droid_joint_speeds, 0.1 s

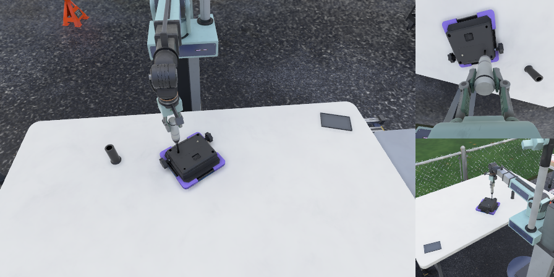R joints 1 96 76 76 0 -97 -22, 655 -4 257, -1 1 -100, 37 -93 -1, 34. Torso joints 685. Base. Camera 1258 71 949, -61 5 -79, 9 100 0

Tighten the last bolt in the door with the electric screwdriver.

[0.00, 0.06, 0.002, 0.001, 0.00, -0.06, 0.00, 0.75, 0.000, 0.000, 0.000, 0.00]
